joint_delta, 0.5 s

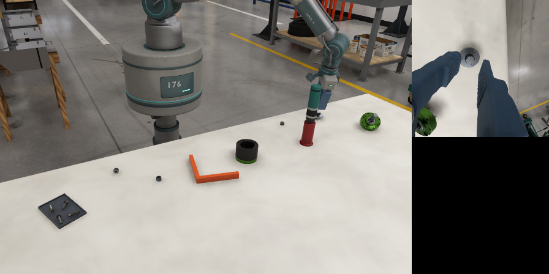R joints -43 65 72 20 51 -32, 463 487 73, -25 13 -96, -83 47 28, 32. Torso joints 255. Base. Camera 1380 -500 635, -77 40 -50, 46 89 1

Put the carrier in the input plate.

R486541443504509504500
